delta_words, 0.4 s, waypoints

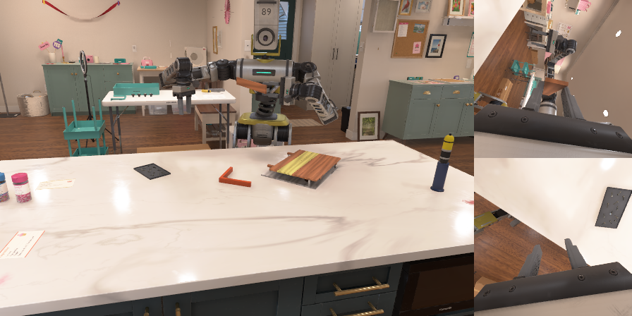R -234 340 1566, 1 100 0, -48 0 -88, 46. L 127 216 1470, -87 0 49, 0 -100 0, 34. Base. Camera 559, 1 34 94, 100 -2 0

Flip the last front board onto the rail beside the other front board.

R right 0 L left 26 down 50 near 7 tipaway 0 close 10 B500500500
